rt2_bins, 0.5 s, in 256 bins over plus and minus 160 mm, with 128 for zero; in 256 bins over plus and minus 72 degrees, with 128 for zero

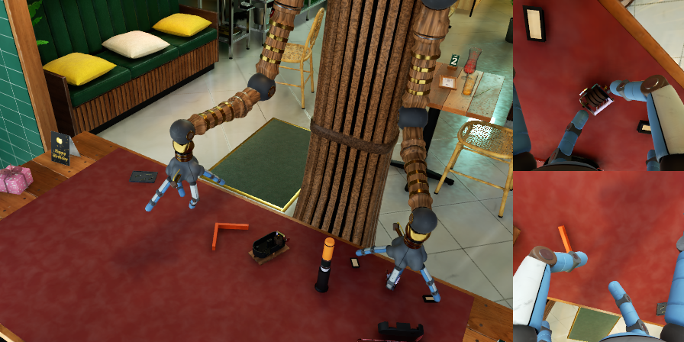R 615 -352 190, 0 1 -100, -44 -90 0, 56, tips 0 -38 179, 146 0 157, 0 38 179, -146 0 157. L 422 397 41, 0 -10 -100, -100 8 -1, 57, tips 0 39 179, 146 0 157, 0 -38 179, -146 0 157. Base. Camera 1633 504 1267, -71 -40 -58, -51 86 4

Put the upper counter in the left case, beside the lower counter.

0 128 128 128 128 128 128 182 128 128 128 128 128 128 128 128 128 128 128 128 128 128 127 128 128 128 196 128 123 128 128 128 128 128 132 128 128 128 128 128 128 128
